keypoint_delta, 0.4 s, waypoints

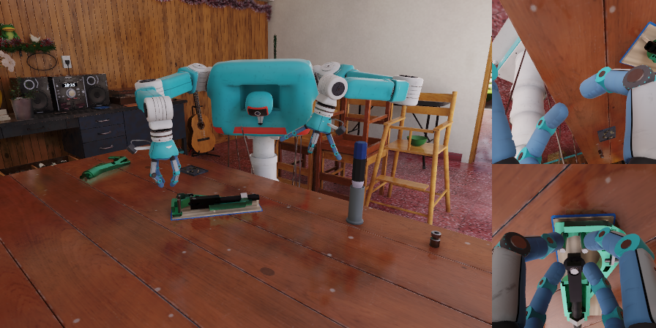R -241 345 940, 2 100 0, 60 -1 80, 30, tips 0 -21 123, 21 0 123, 0 22 123, -21 0 123. L 198 295 1052, -28 96 6, -20 0 -98, 20, tips 0 16 111, 94 0 110, 0 -17 111, -96 0 108. Base. Camera 1216, -1 30 95, 100 2 0

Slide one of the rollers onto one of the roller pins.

R458502523494501500505500503t500500500i500500500m500500500r499500500 L464501489497501502505500509t500499499i503500497m500500500r500500500 B501508410
